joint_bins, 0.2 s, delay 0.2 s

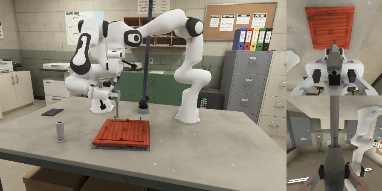R joints 20 4 -4 142 89 79 -146, 450 -60 266, -17 97 -17, -98 -17 -1, 34. L joints 17 4 31 111 -2 65 -32, 450 -60 352, 0 0 -100, 99 17 0, 54. Camera 1290 263 494, -95 -20 -25, -21 98 3

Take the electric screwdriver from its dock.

128 128 128 128 128 128 128 0 128 130 128 131 127 123 129 174
